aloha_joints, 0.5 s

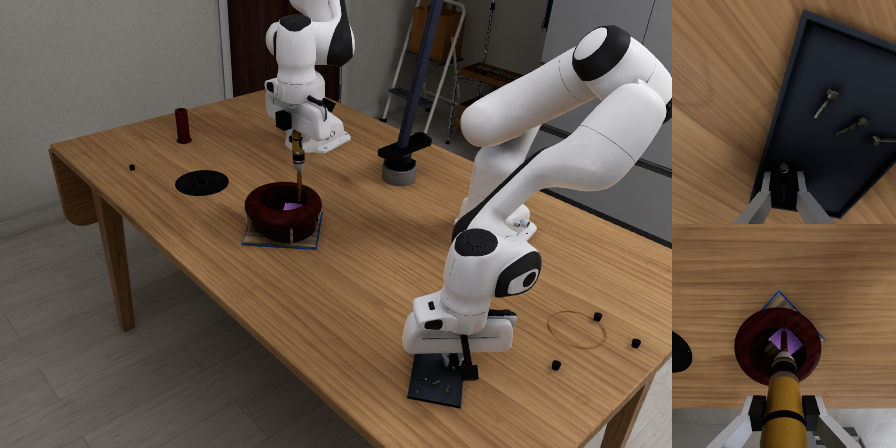R joints 34 0 14 133 2 48 47, 393 18 239, -2 0 -100, 0 100 0, 30. L joints -90 48 53 131 -66 40 -115, 477 601 16, -3 -4 -100, 79 -62 0, 2. Camera 1236 1090 859, -57 -63 -53, -75 66 3
[-1.572, 0.845, 0.917, 2.280, -1.160, 0.702, -2.000, 0.02, 0.591, 0.001, 0.253, 2.320, 0.028, 0.846, 0.828, 0.37]

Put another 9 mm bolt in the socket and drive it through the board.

[-1.572, 0.845, 0.917, 2.280, -1.160, 0.702, -2.000, 0.00, 0.599, -0.009, 0.261, 2.331, 0.034, 0.845, 0.838, 0.00]
